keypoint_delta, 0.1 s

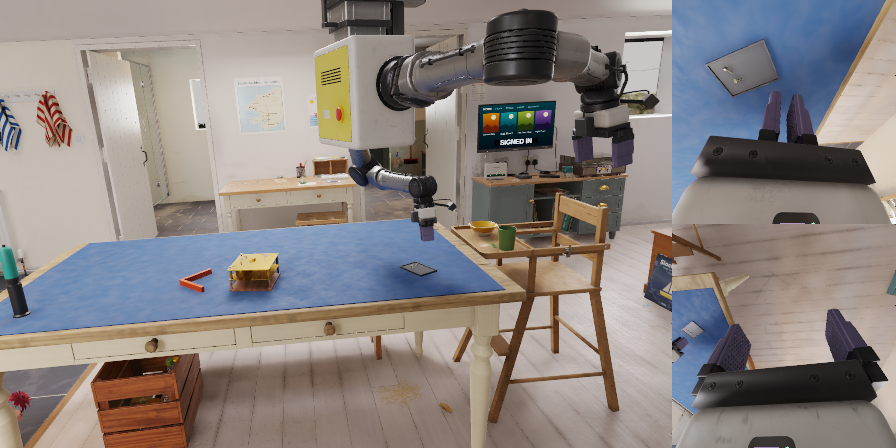R 558 134 927, 17 98 3, 19 0 -98, 94. L 290 448 1431, 6 99 -14, 4 -14 -99, 12. Base. Camera 587, -1 26 97, 100 5 0

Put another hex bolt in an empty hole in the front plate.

R500500500 L514509520477497491471499490
